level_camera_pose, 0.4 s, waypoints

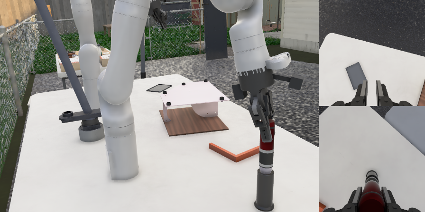R 230 300 678, 21 97 -12, -47 -1 -88, 32. L 11 129 1749, 35 91 23, 56 0 -83, 14. Camera 510, -2 32 95, 100 6 0
R558575419521597488453499412032 L503532687535591523556500417014

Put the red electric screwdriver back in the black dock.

R558575419521597489453500412060
